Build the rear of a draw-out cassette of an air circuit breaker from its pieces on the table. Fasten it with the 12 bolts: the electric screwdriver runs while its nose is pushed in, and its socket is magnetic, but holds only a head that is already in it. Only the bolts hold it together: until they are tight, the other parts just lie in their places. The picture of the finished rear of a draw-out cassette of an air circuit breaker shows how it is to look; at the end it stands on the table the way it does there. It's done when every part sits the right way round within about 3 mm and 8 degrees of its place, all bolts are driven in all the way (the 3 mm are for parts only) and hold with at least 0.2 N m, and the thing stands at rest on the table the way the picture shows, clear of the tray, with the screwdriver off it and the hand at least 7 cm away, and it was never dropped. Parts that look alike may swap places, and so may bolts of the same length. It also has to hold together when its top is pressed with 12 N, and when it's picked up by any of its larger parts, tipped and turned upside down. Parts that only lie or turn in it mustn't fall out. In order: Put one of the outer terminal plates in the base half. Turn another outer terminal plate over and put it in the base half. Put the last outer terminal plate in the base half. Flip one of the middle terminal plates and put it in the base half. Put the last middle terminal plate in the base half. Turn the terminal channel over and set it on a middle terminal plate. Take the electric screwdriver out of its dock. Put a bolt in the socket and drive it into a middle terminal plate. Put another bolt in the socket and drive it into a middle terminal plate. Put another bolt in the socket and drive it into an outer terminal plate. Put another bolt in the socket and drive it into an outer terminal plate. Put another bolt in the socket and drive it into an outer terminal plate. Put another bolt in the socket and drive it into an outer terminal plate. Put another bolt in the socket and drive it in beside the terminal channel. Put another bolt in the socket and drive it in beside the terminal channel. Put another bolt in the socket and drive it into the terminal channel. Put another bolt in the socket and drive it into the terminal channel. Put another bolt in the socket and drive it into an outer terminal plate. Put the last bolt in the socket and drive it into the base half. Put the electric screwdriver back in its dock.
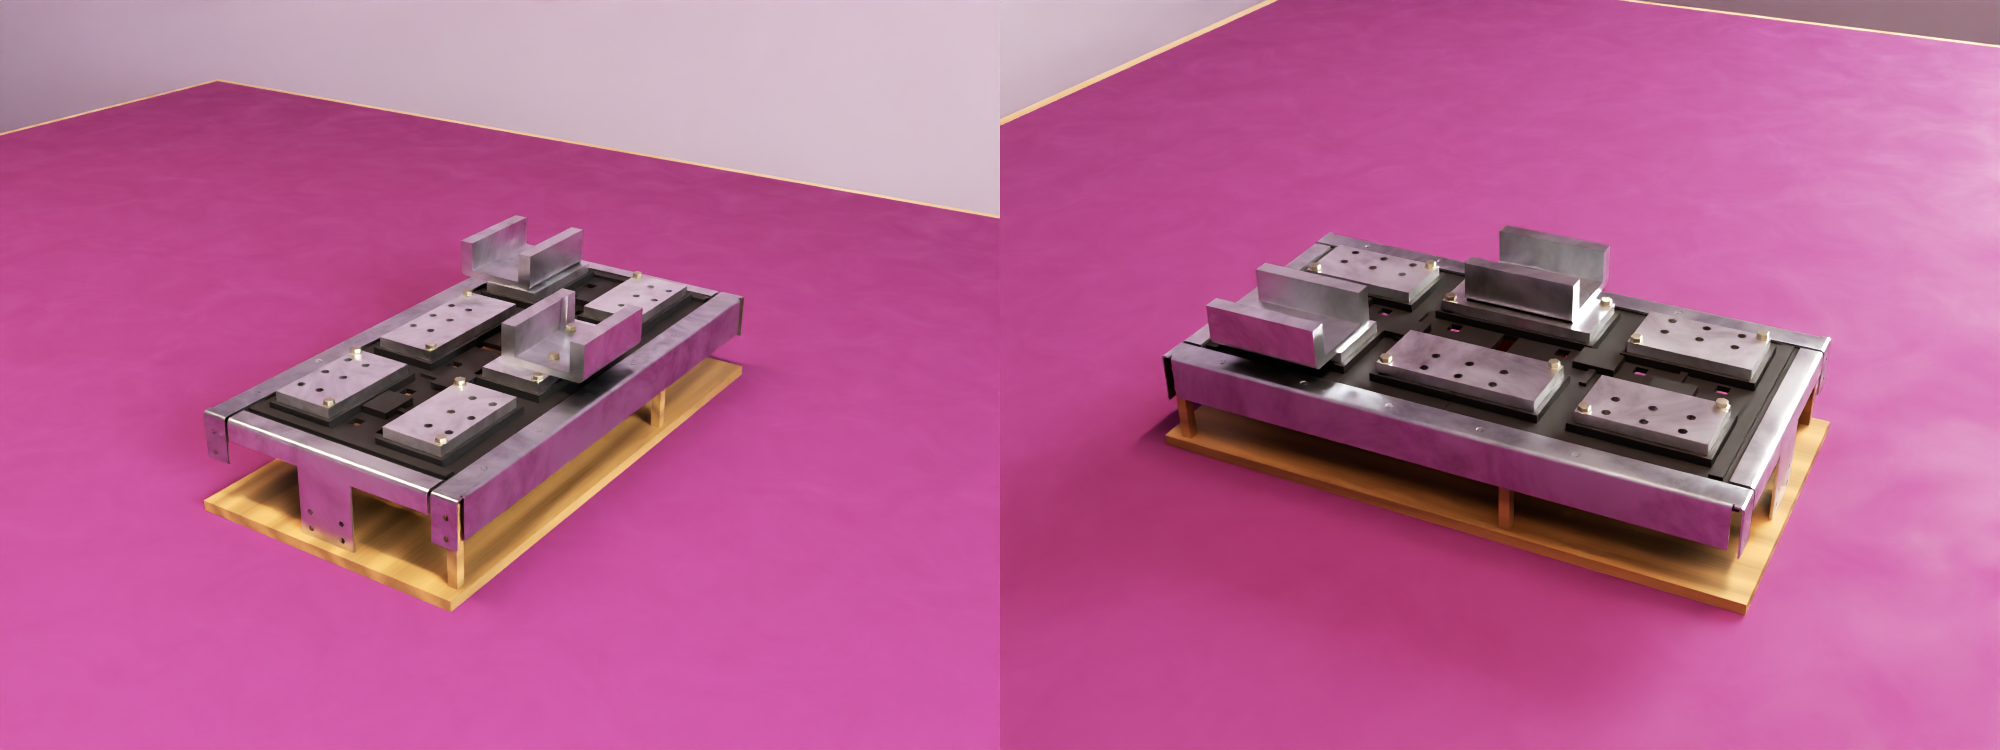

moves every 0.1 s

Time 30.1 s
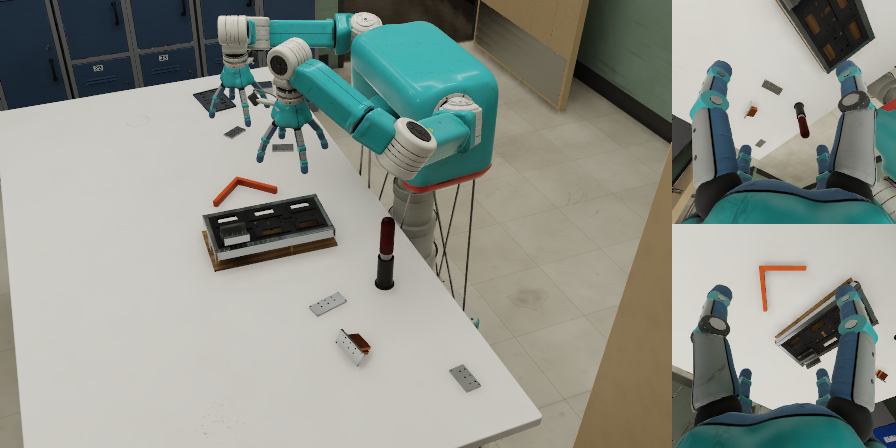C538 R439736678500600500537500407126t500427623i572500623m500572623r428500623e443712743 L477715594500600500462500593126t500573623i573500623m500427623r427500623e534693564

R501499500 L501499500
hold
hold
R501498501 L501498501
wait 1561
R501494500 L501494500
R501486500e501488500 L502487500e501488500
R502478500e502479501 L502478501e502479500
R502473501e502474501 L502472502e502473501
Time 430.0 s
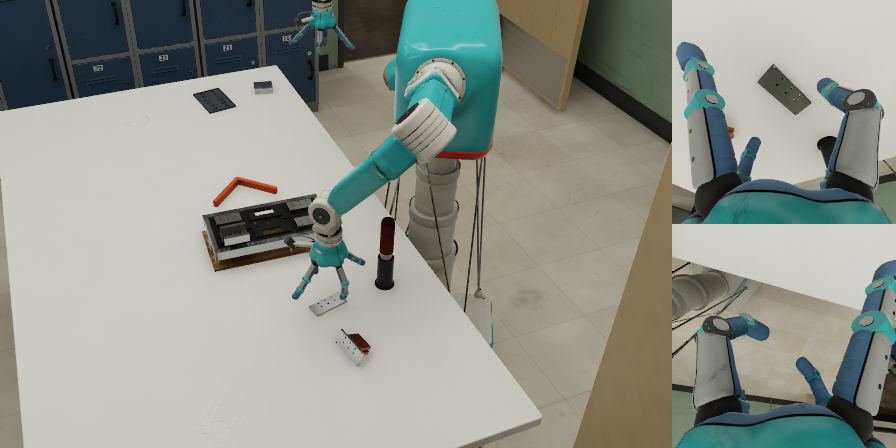C538 R490744787500600500514500599044t500471611i596500609m500529611r407500611e540683840 L497789572500600500440500580091t500553623i591500613m500448623r404500609e541680557

hold
hold
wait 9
Lt500498500i505500496m500502500
L501500501i503500497
L501502501t500496500i504500496m500503500
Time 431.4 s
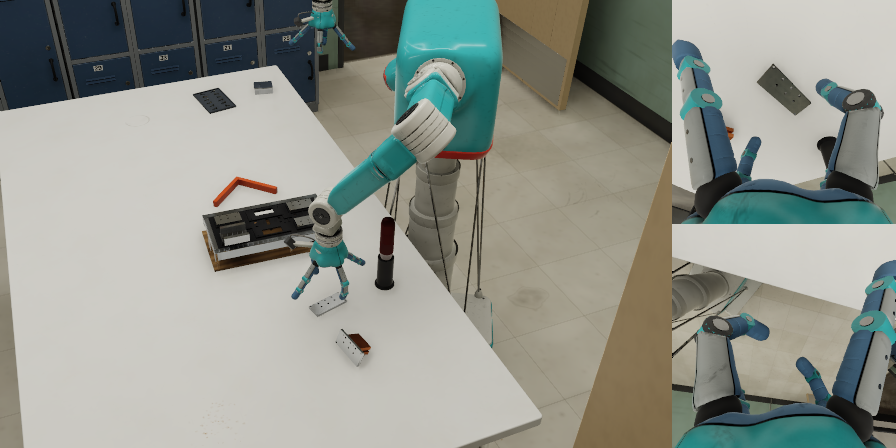C538 R490744787500600500514500599044t500471611i596500609m500529611r407500611e540683840 L497789572500600500440500580088t500551623i593500611m500449623r404500609e541680557

L501505501t500496500m500505500
L500507501t500494500m500507500
L500510501t500491497m500512494
L500512500t500492496m500512492
L499513500t500491494m500513489
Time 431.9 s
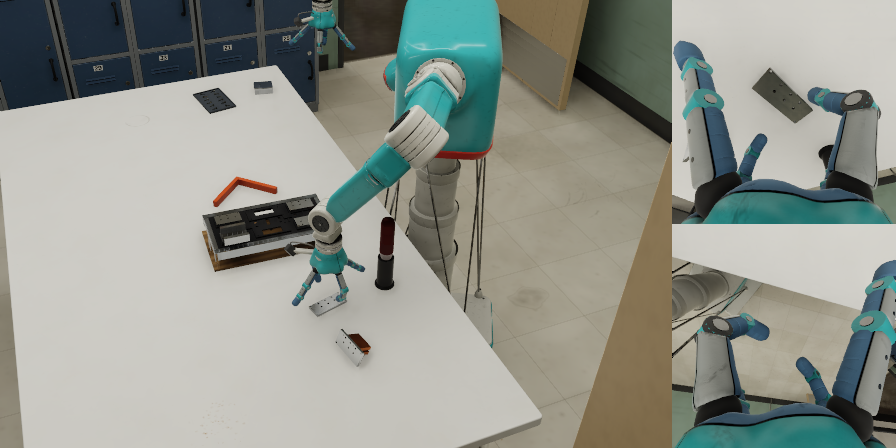C538 R490744787500600500514500599044t500471611i596500609m500529611r407500611e540683840 L496795572500600500440500580063t500540620i592500612m500464617r404500609e538683557

L499513500t500490492m500505495
L500513500t500495495m500505496
L501513500t500498497e491507501
L502512500t500500499
L500509501t500499498m500501499
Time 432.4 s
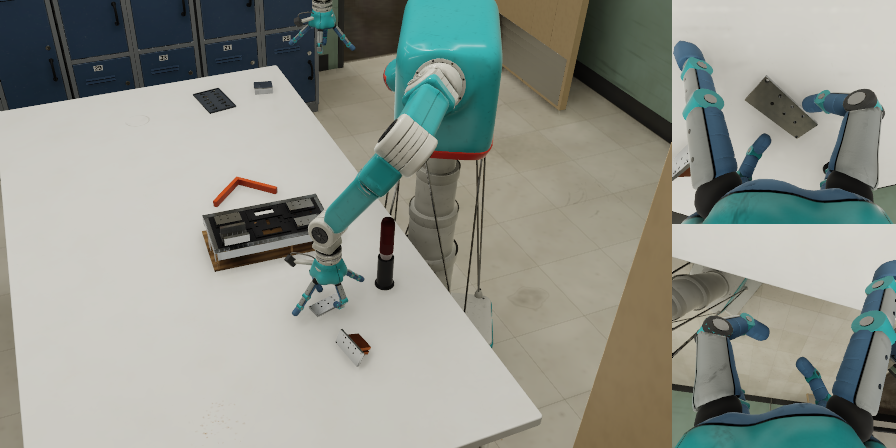C538 R490744787500600500514500599044t500471611i596500609m500529611r407500611e540683840 L496803572500600500440500580050t500533613i592500612m500470612r404500609e533688557

L501508500t500497497
L500508500500500501500t500498500m500502499
L501507500t500497501i502500498m500506498r501500501
L501505500t500495500i499500500m500511496r504500503
L500502500t500499499i502500498m500498501r500500499
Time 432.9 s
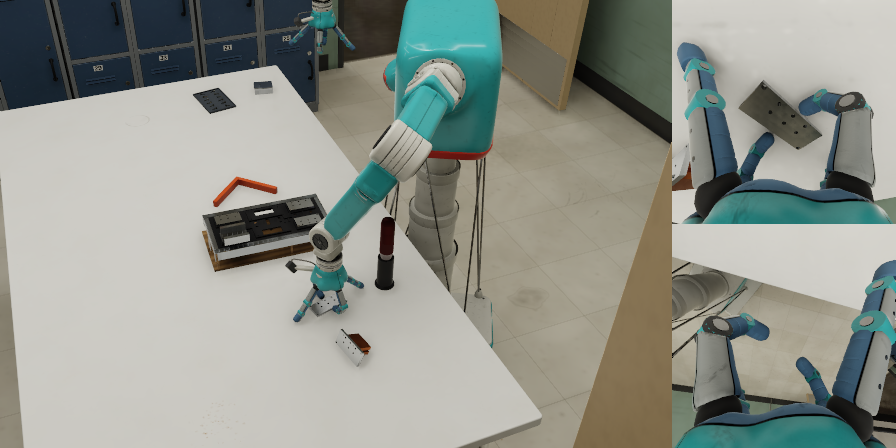C538 R490744787500600500514500599044t500471611i596500609m500529611r407500611e540683840 L497807572499600500440500580038t500528612i590500613m500477609r406500611e531691558

L500501500i503500498
Lt500502499i505500496m500493502
Lr499500499
Li504500496r499500500
Lr499500500
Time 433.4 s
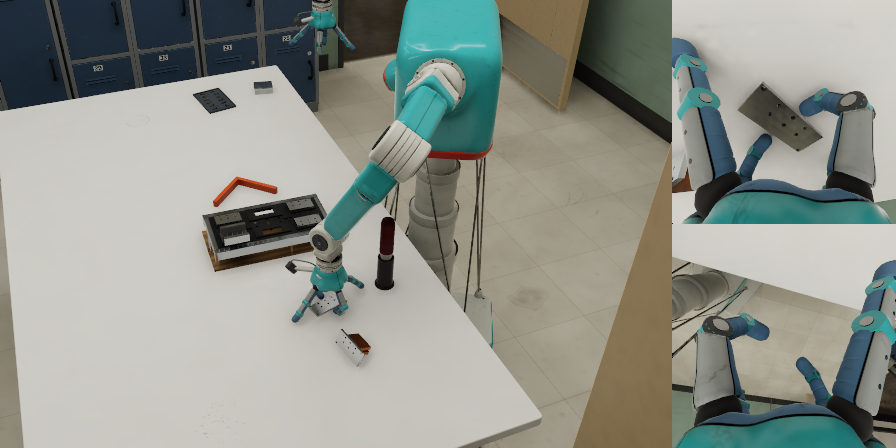C538 R490744787500600500514500599044t500471611i596500609m500529611r407500611e540683840 L496808572499600500440499580045t500530611i595500610m500471611r403500608e531692558

Lm500498501
Li503500497
Lm500498501
Li503500497
L500499500i503500497
L500500500m500498501
hold
L500501500m500498502
hold
Lt500501501i503500498m500498501
Lt500499500i502500498m500503499r501500501
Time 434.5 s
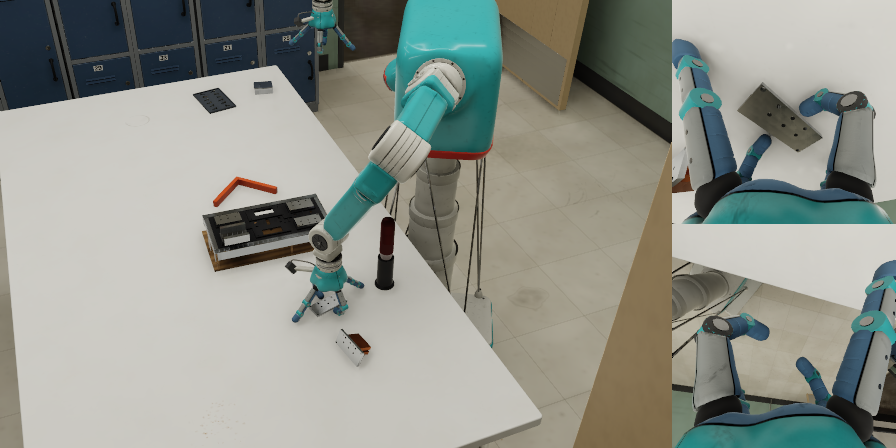C538 R490744787500600500514500599044t500471611i596500609m500529611r407500611e540683840 L496808573500600500440500580046t500529611i595500610m500470610r404500608e531692558

Lt500497499i499500501m500507498r504500503
Lt500495499i495500504m500509497r506500505
L501500499t500495499
Lt500503502i501500499m500495503r498500498
Lt500497502i503500497m500496503
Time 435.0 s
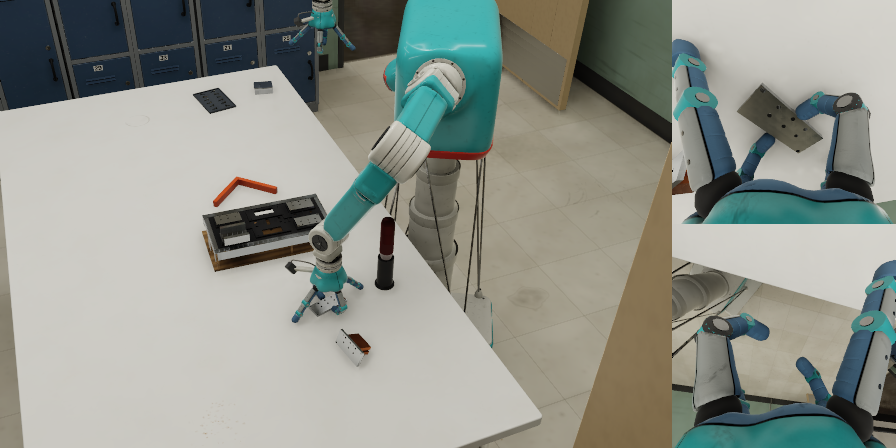C538 R490744787500600500514500599044t500471611i596500609m500529611r407500611e540683840 L496808573499600500440499580037t500526610i594500610m500475609r405500609e531692558

hold
Lt500496501
L502501499t500496500
Lt500497498i499500501m500507498r501500501
L502502498t500490494i496500503m500518491r504500503
Lt500484489i495500504m500526482r505500504
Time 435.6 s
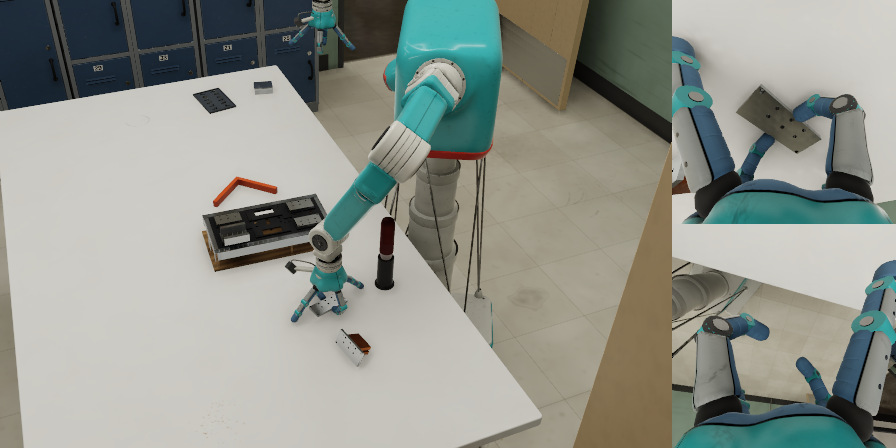C538 R490744787500600500514500599044t500471611i596500609m500529611r407500611e540683840 L496808573499600500440499580032t500521610i595500609m500476609r405500609e531692558

L501500499t500483489i495500504r505500504
Li495500504m500526482r505500504
L501501499t500482488i495500504r505500504
Li495500504r505500504
Li495500504m500526481r505500504
Li495500504
hold
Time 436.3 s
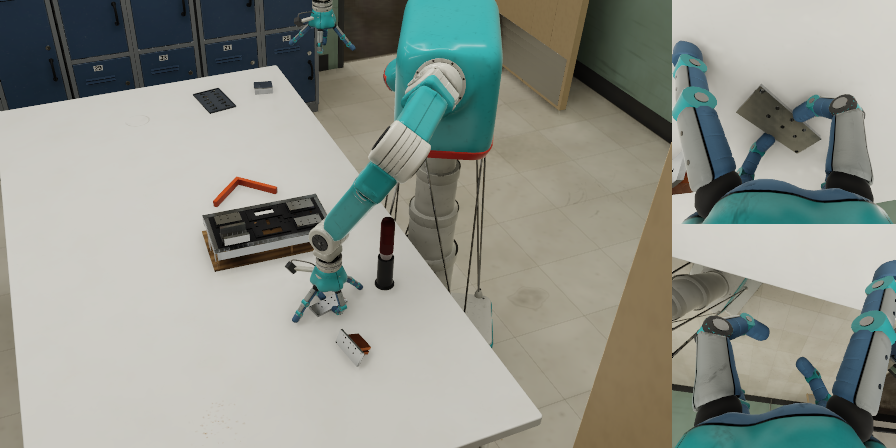C538 R490744788500600500514500599044t500471611i596500609m500529611r407500611e540683840 L496808573499600500440499580031t500521610i592500612m500476610r407500611e531692558

hold
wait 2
Le511510496
hold
hold
Li495500504r505500504
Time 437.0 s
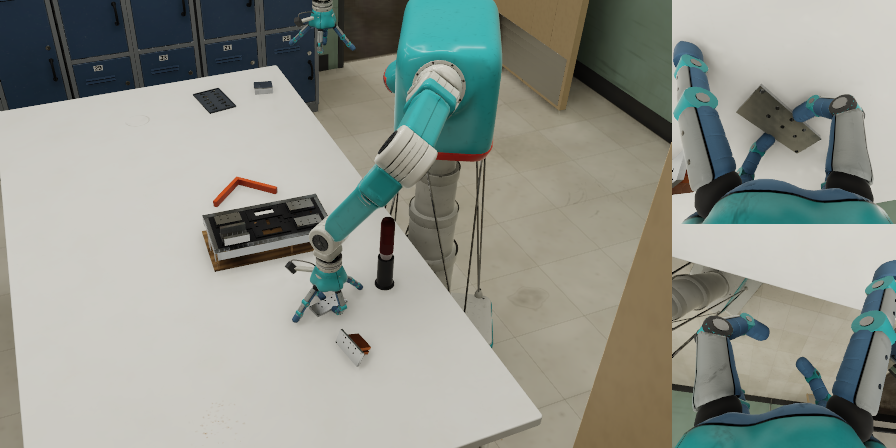C538 R490744787500600500514500599044t500471611i596500609m500529611r407500611e540684840 L496808573499600500440499580031t500521610i592500612m500476610r407500611e534694557

L501501499
L501500499
L501498499
L500496499r505500504
L500492499i495500504m500526480r505500504
L501489500i495500504r505500504
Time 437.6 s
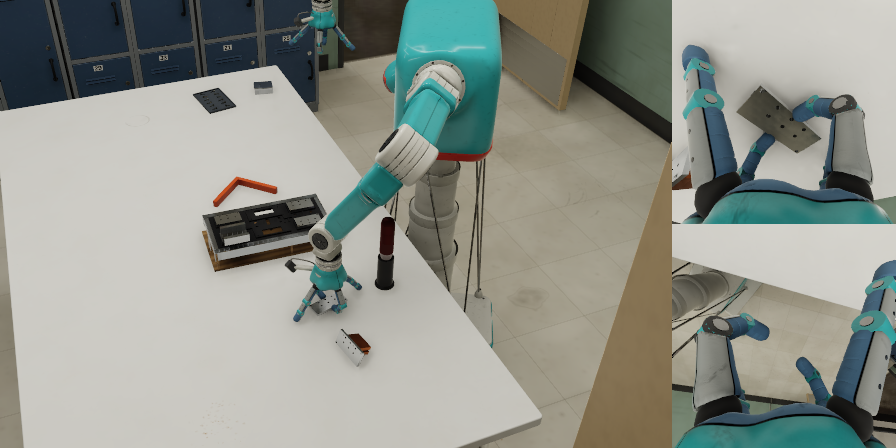C538 R490744787500600500514500599044t500471611i596500609m500529611r407500611e540684840 L496806572499600500440499580031t500521611i588500615m500477610r411500614e534693557

L501488500i495500503r506500504
L501490500t500483487i497500502m500526481r506500504
L500492500r505500503
L500494500i497500502r505500503
Li498500501
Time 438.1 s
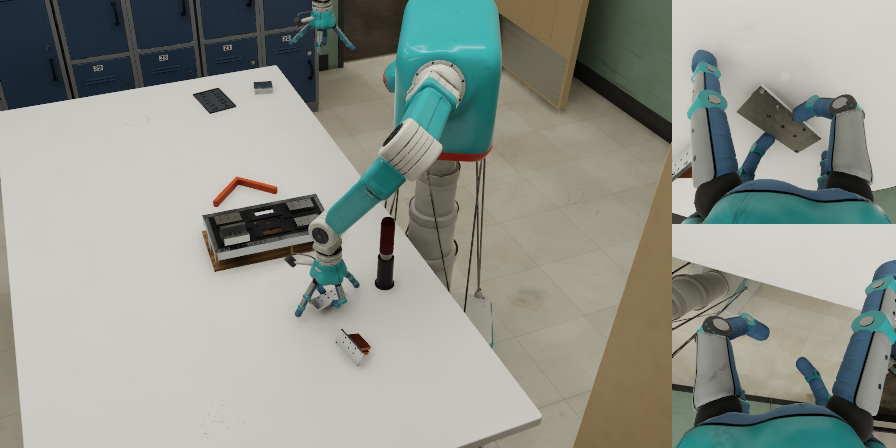C538 R490744787500600500514500599044t500471611i596500609m500529611r407500611e540684840 L496803572499600500440499580031t500521611i584500618m500477610r418500619e536690557

Lm500525481r503500502
Li499500500r502500501
Lt500483488i498500501
Li497500502
Li496500502r501500500
Lt500484488i498500501m500525482
Lr502500501
Rt500494505m500506505 Li499500500r503500501
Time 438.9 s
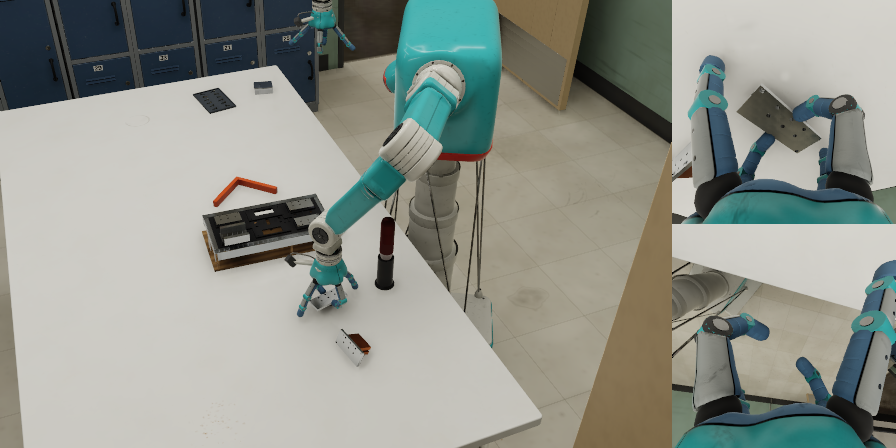C538 R490744787500600500514500599044t500471612i596500609m500529612r407500611e540684840 L496803572499600500440499580031t500521611i579500621m500477610r422500621e536690557

Rt500480512m500520512
Rt500469512m500532512r498500498 Li498500501
Rt500464506m500536506 Li498500501
Rt500474500m500527500
Rr498500498
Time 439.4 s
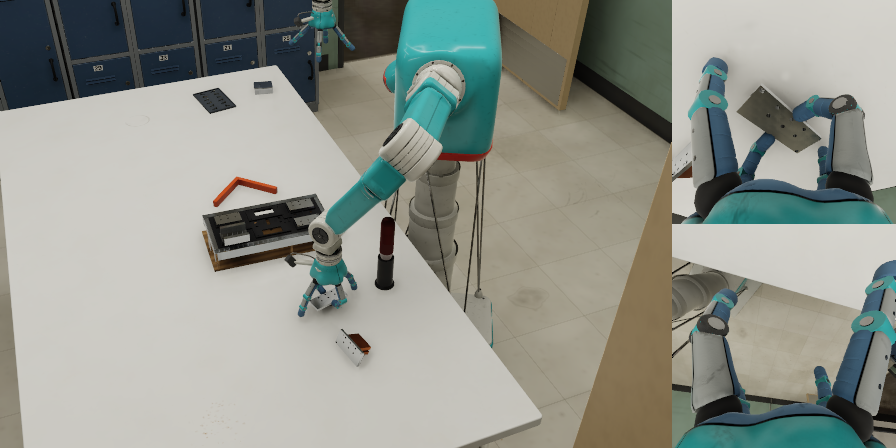C538 R490744787500600500514500599126t500430624i596500609m500570624r408500612e540684840 L496803572499600500440499580031t500521611i576500622m500477610r425500622e536690557

Rt500495499r498500498
Rr496500496
hold
Lm500524482
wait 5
L501496500
L501494500
L500490500
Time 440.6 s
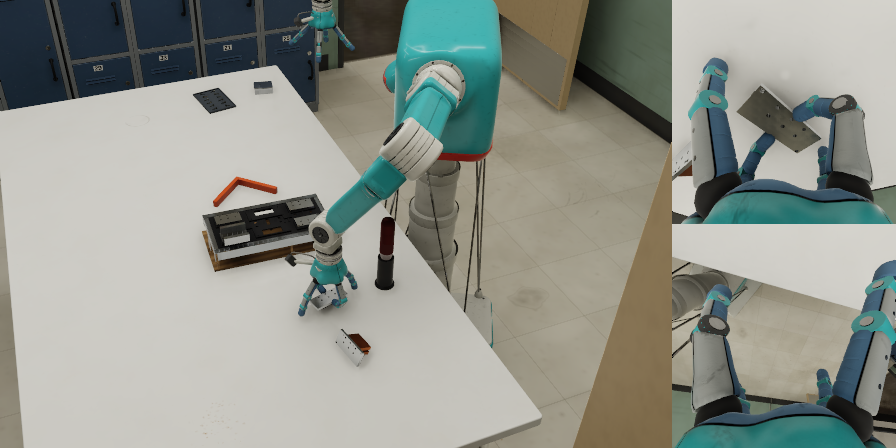C538 R490744787500600500514500599126t500427623i596500609m500573623r408500612e540684840 L496802572499600500440499580031t500521611i576500622m500477610r425500622e536689557

L499484502
L498478506502501500500
L495472514504503500500
L493469521506504499500
L490467528508504499500
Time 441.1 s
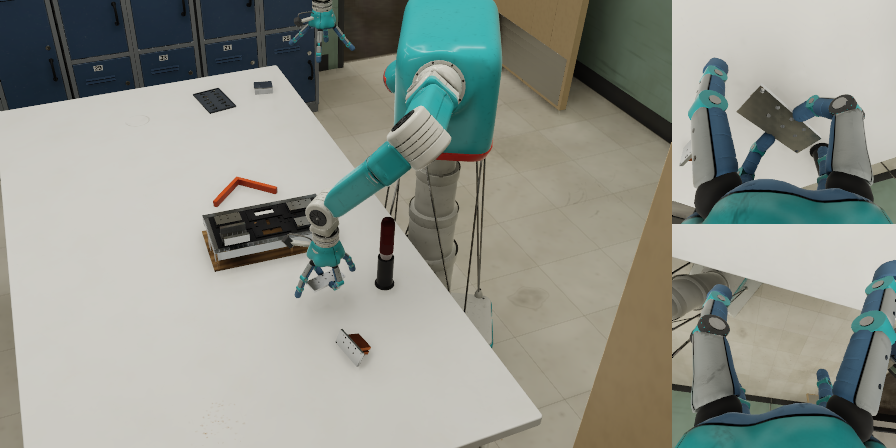C538 R490744787500600500514500599126t500427623i596500609m500573623r408500612e540684840 L494790578500600506443495582031t500521611i576500622m500477610r425500622e540683557

L489467533510505500500
L489467535511506500500
L489468536511506499500
L489469537511505499500
L488471539512505500500
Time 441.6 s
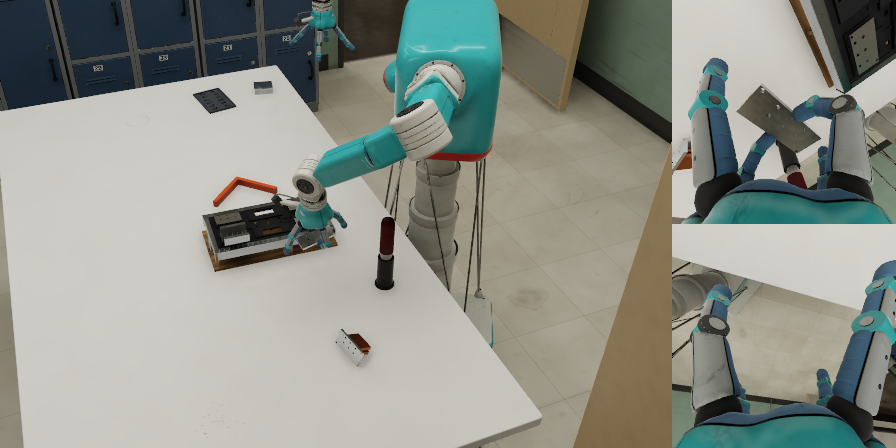C538 R490744787500600500514500599126t500427623i596500609m500573623r408500612e540684840 L488773598503597525451480585031t500521611i576500622m500477610r425500622e540680558

L487474541512506500500
L487476542513507500500
L486477542513506501500
R500498499499501500500m500499500 L486478542513506502500
R498496497497503500500 L487479542513506502500
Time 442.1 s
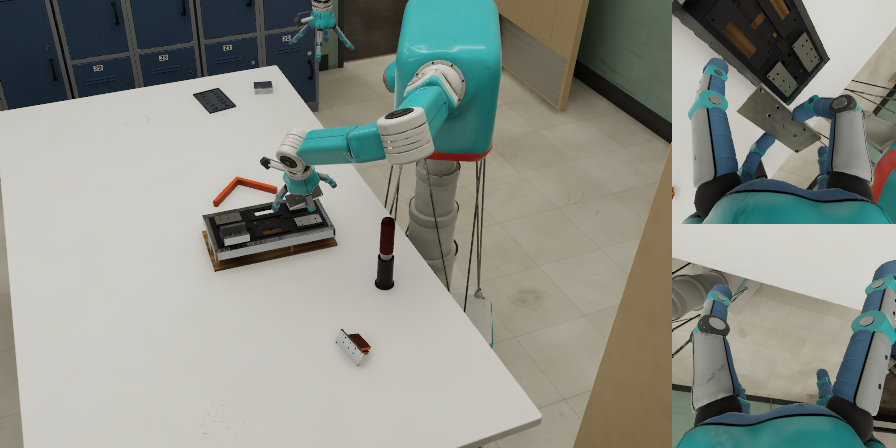C538 R490744787500600499515501599126t500427623i596500609m500573623r408500612e540684840 L481761621506588546462459583031t500521611i576500622m500477610r425500622e532684559

R495494493494506500500t500502500m500497501 L487480542513505502500
R491491486489511500500m500499500 L487480542514505502500e477510506
R488488481485516500500m500498500 L486480542514505502500
R485486478481520499500t500506502i499500501m500490503r497500497 L486481542513505503500
R483485476478522497500t500513503i497500503m500480504r499500499 L487481542513505503500
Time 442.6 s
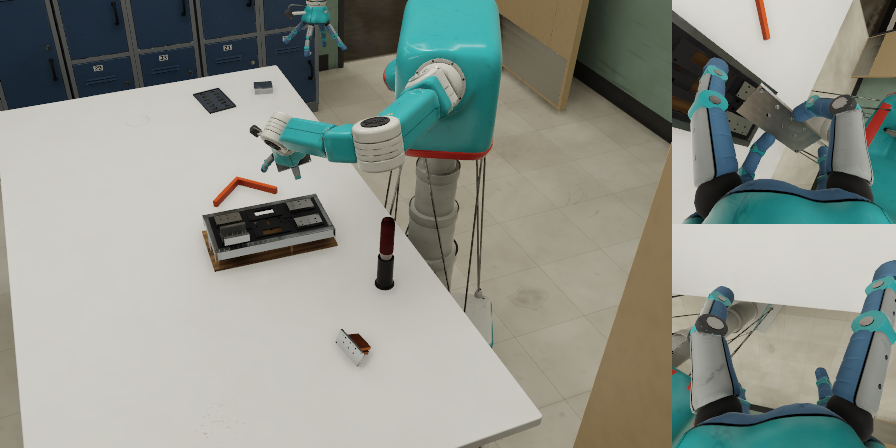C538 R484739779498597477538522590125t500430624i596500609m500568624r408500612e539684840 L474751645509575566472438573031t500521611i576500622m500477610r425500622e520691562

R481484475477522495500t500521503i495500505m500468503r501500501 L486480542513505503500
R481485475477521493500t500519502i494500505m500471501r503500503 L485479542514504504500e475513514
R481486475477521492500t500519500i493500505m500473497r504500503 L485478542514504504500
R482485475477520491500t500487496i503500497m500522496r496500497 L486478542513504504500
R482484474477518489500i505500496 L487478543513503504500
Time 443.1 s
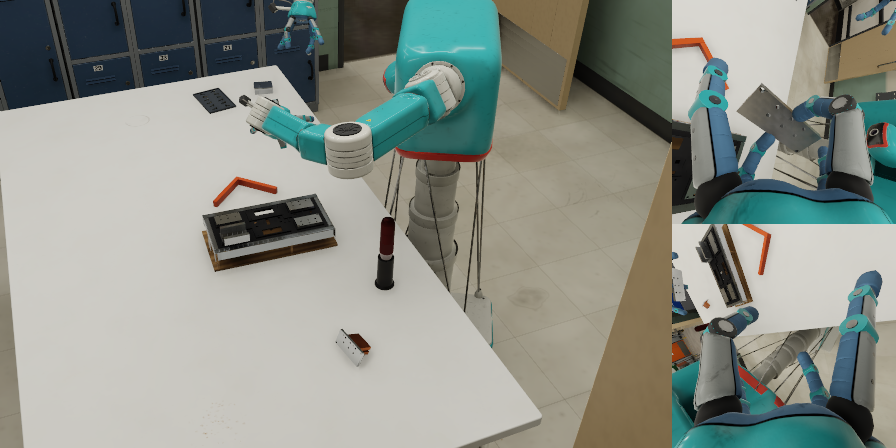C538 R473732764492579440573546551069t500453626i587500616m500536626r411500615e536690839 L465740669511556582482420558031t500521611i576500622m500477610r425500622e506699570

R481485474477517487500t500495497i507500494m500513497 L488479544514503504500
R481486475476516486500t500501498i505500496m500506497r495500496e488513494 L488479543514503505500
R481486475476514485500t500498500m500505499 L487479542513503505500
R482485475476512484500t500494500i503500497 L487479542513502504500
R483485474476511483500t500497500i503500497m500504500 L485479543514502504500
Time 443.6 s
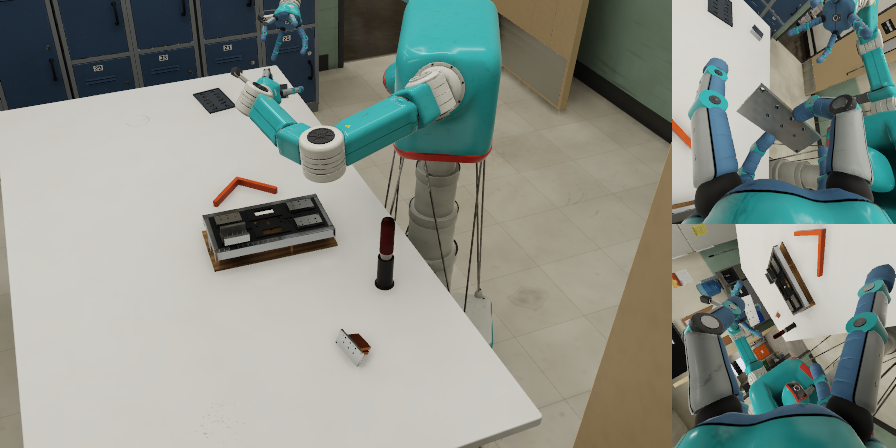C538 R462724749489548413593535508107t500439623i593500611m500560624r405500610e529698835 L458729693513535593491407536031t500521611i576500622m500477610r425500622e492710584

R483486473476510482500i503500497 L486480544514502505500
R484487473477508482500t500502500m500498500 L487481543513501505500
R486488474480505484500i505500495 L489481538512500505500e486514533
R488490475484503488500i503500497 L491484531510500504500
R491494476490502493500i503500497 L494488520507500503500
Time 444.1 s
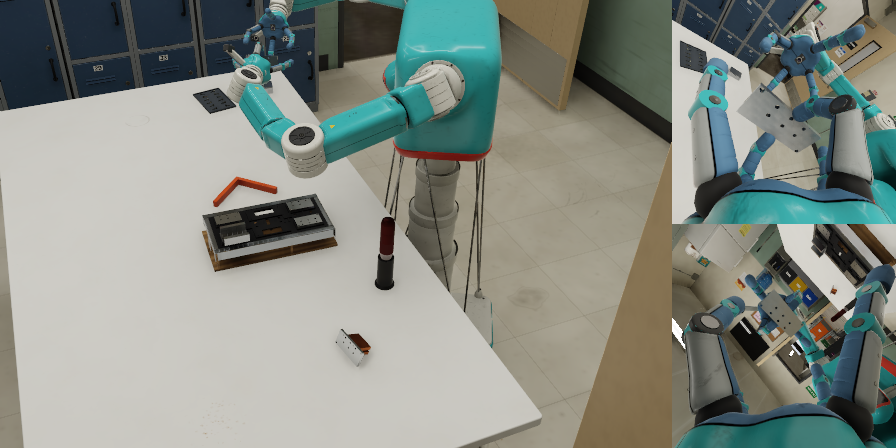C538 R453717735487515402599504488105t500441623i593500612m500559624r405500610e520710828 L451719715513514598500401514031t500521611i576500622m500477610r425500622e483719602

R495498478495501496500i503500497 L497493511504500501500
R498498481 L499495504
R500499484
R500500489 Lm500524483
R500500494
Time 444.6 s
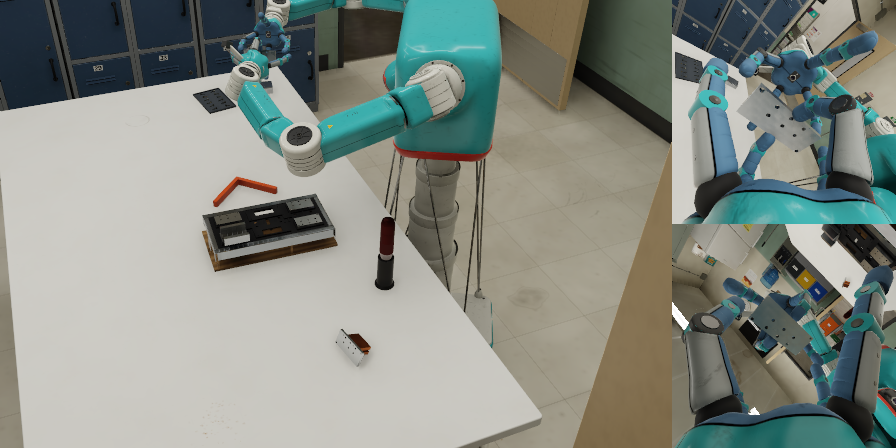C538 R451717725487511401599500487105t500441623i592500612m500559624r405500610e515712822 L450717718513511599501401511031t500521611i576500622m500477610r425500622e483720605

R501499498
hold
hold
hold
hold
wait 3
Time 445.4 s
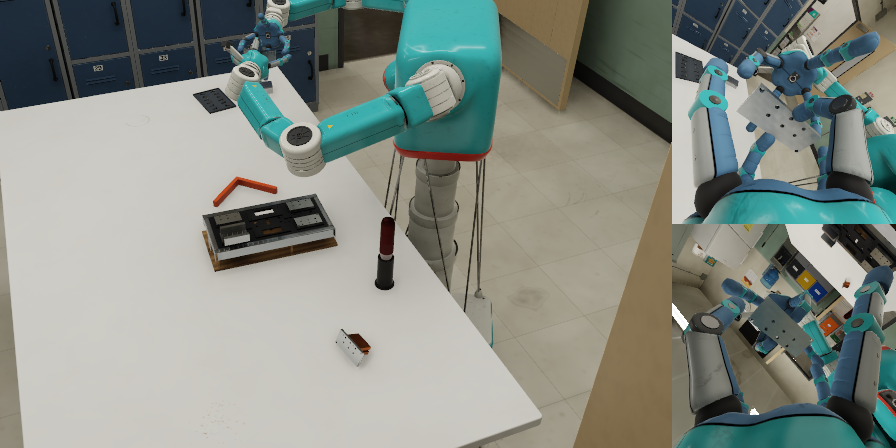C538 R451717725487511402599500487105t500441623i592500612m500559624r405500610e515712822 L450717718513511599501401511031t500521611i576500622m500477610r425500622e483720605

R500498498 L501498499 B500500505
R500498494500499500500 L501498495500499500500 B500500514
R499499487500497500500 L500498487500497500500 B500500526
R499498481500496500500 L500498480500496501500 B500501537
R499498479500496500500 L500498479501496501500 B500502545
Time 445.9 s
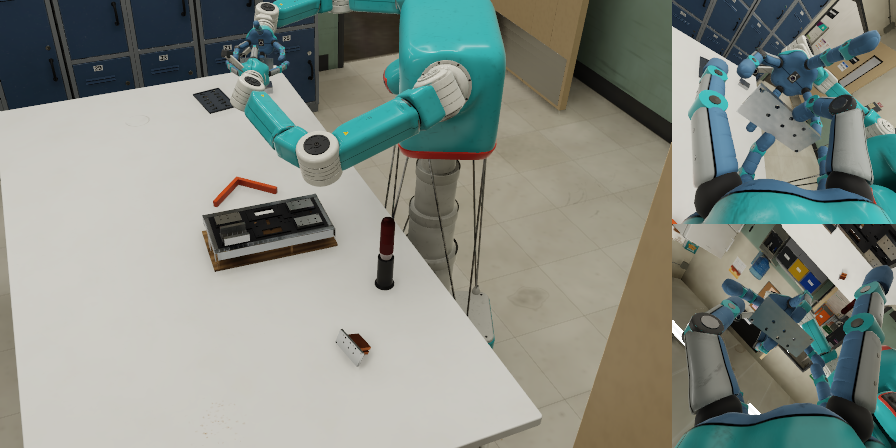C538 R449717709500511401600500500105t500441623i592500612m500559624r405500610e504713815 L449717702500511599500401511031t500521611i576500622m500477610r425500622e492720596

R499499480500496500500 L501499480501496500500 B500504552
R499499481500496500500 L502499481500496500500 B500505560
R501498481500497500500 L503498482500497500500 B500508566
R503498482500497500500 L503497483500497500500 B500510569
R503498485 L503498485 B500513571
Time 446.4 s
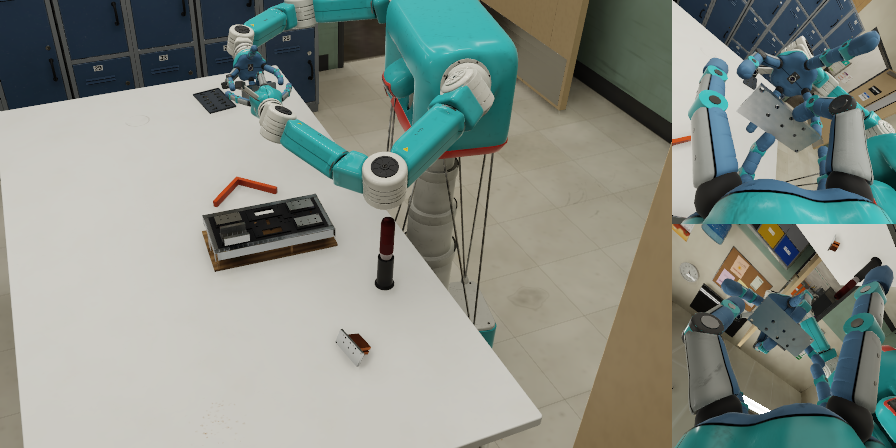C538 R452717671531511406595500531105t500441623i592500612m500559624r405500610e475713787 L454717664469510594497401510031t500521611i576500622m500477610r425500622e526720575

R503499488500499500500 L504499489500499500500 B500516572
R503499491 L504499492 B498519570
R503498494 L503498494 B497522568
R503498496 L503497496 B497524572
R505498493 L504498493 B498527572
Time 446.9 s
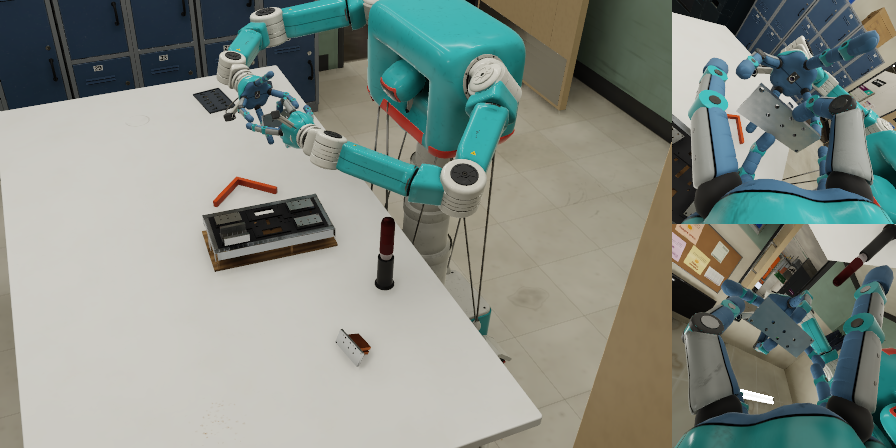C538 R465717638556511418582500557105t500441623i592500612m500559624r405500610e453713755 L469717632443510582494401508031t500521611i576500622m500477610r425500622e564720568

R504499494 L504499493 B498530567
R502498499 L501498498 B499533559
R498498505500502500500 L498497505500502500500 B499535555
R498498504500503500500 L497498504 B501537549
R496499505500503500500 L496498505500503500500 B502539547
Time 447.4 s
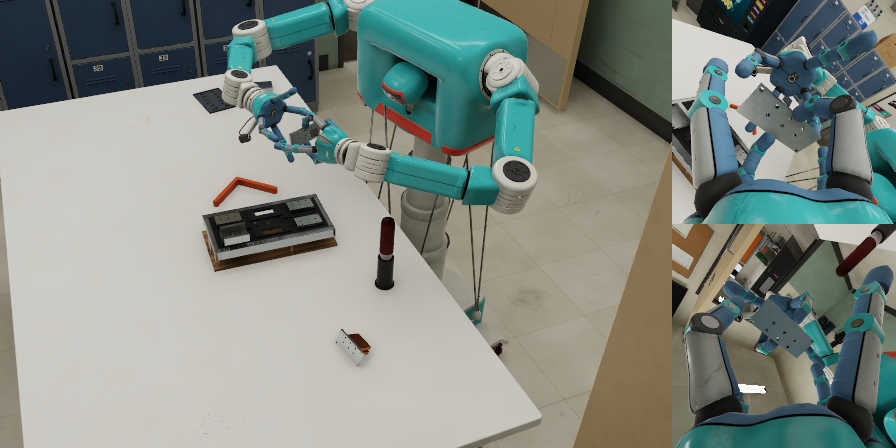C538 R480717620570511430571500571105t500441623i592500612m500559624r405500610e444713733 L485717615429510570492401507031t500521611i576500622m500477610r425500622e591721572

R499497505499502500500 L498498503 B504541534
R489499510500505500500 L489498509500504500500 B505543512
R483499518500506500500 L481498516499506500500 B505544502
R486498518500505500500 L484497517499506500500 B503544502
R496497507 L496498507e491497501 B499544514
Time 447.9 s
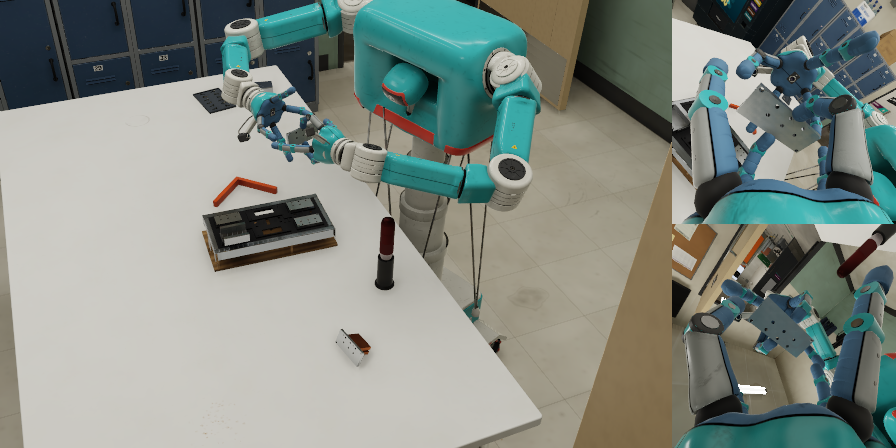C538 R476717623566511426575500567105t500441623i592500612m500559624r405500610e438713734 L480718619434511574493401508031t500521611i576500622m500477610r425500622e589721576

R508498493500498500500 L509498494500498500500 B495543539
R523498480500493500500 L524498480500493500500 B492542566
R531498472500491501500 L533499474500491500500 B489542581
R529498475500492501500 L531499478500492501500 B487543589
R523498484500494500500 L524497487500494500500 B486545596
